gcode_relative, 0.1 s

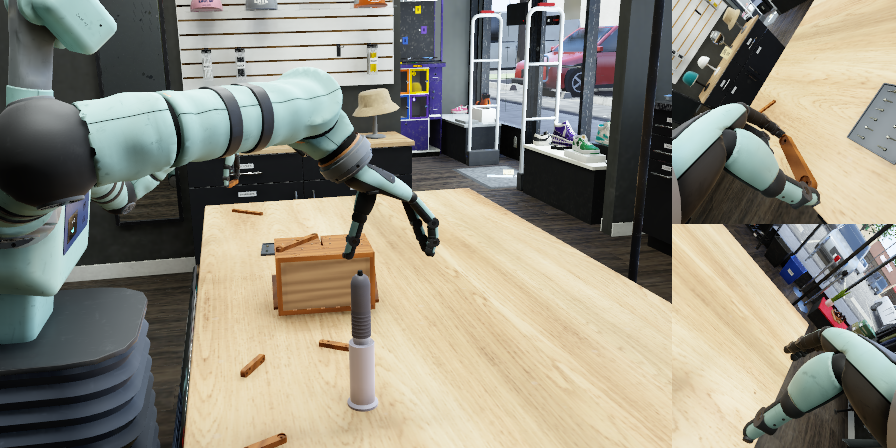R 544 -329 296, 0 0 -100, 100 0 0, 81, tips 13 -10 103, 18 89 104, 3 89 105. L 364 630 202, -1 0 -100, -35 -94 0, 46, tips 13 2 105, 12 -76 105, 5 -37 57. Base. Camera 357 -1075 543, 16 95 -27, 98 -17 -3

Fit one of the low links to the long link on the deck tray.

T1 G91 G1 X-0.1 Y-0.4 Z-0.1
T2 G91 G1 X-0.1 Y-0.4 Z0.3 A0.0 B0.0 C0.0 S31.0
M100 (base) 0.0 -26.9 0.0
